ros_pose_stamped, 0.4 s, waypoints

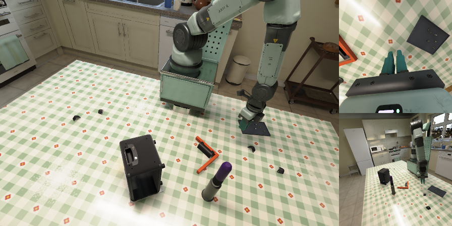R 164 308 97, -9 6 -99, -77 63 10, 11. Camera 764 76 651, -70 -14 -70, -28 95 9
pose: {position: {x: 0.1644, y: 0.3079, z: 0.0973}, orientation: {x: 0.430, y: -0.901, z: -0.045, w: 0.027}}
gripper: {position: 0.0113}

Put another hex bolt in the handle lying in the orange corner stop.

pose: {position: {x: 0.1150, y: 0.3577, z: 0.0890}, orientation: {x: 0.642, y: -0.766, z: -0.027, w: 0.010}}
